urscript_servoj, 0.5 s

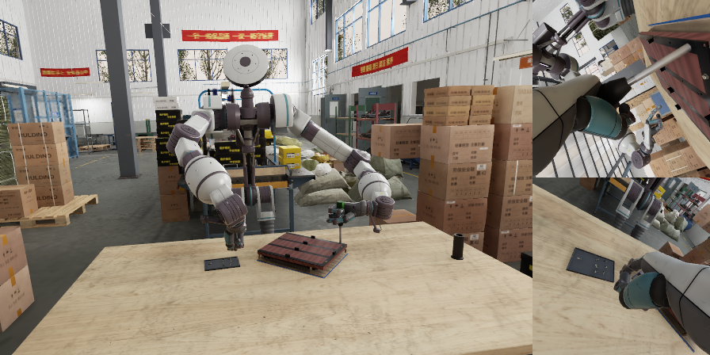R joints 88 16 -119 49 -49 88 40, 694 -125 100, -1 0 -100, -97 26 1, 0, tips 44 95 117, 40 136 150, 8 50 80. L joints 30 53 -39 77 -27 84 -13, 589 284 193, 55 -83 -1, 83 55 -7, 0, tips 47 -76 128, 30 -50 82, 7 -50 81. Torso joints 568. Base. Camera 1887 -155 630, -97 13 -19, 14 99 -3
servoj([1.5379, 0.2720, -2.0824, 0.8599, -0.8484, 1.5428, 0.6953]) # right
rq_move(255) # right
set_thumb([0.044, 0.095, 0.117]) # right
set_index([0.040, 0.136, 0.150]) # right
set_middle([0.008, 0.050, 0.080]) # right
servoj([0.5196, 0.9330, -0.6755, 1.3393, -0.4722, 1.4600, -0.2260]) # left
rq_move(255) # left
set_thumb([0.047, -0.076, 0.128]) # left
set_index([0.030, -0.050, 0.082]) # left
set_middle([0.007, -0.050, 0.081]) # left
set_torso([0.568])
set_base([0.000, 0.000, 0.0000])

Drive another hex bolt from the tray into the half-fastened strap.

servoj([1.5405, 0.2848, -2.0814, 0.8752, -0.8460, 1.5311, 0.7100]) # right
set_index([0.041, 0.136, 0.150]) # right
servoj([0.6388, 0.9169, -0.7480, 1.4482, -0.5992, 1.5766, -0.1568]) # left
set_thumb([0.046, -0.080, 0.126]) # left
set_index([0.031, -0.059, 0.072]) # left
set_middle([0.008, -0.058, 0.073]) # left
set_base([0.000, 0.000, 0.0002])
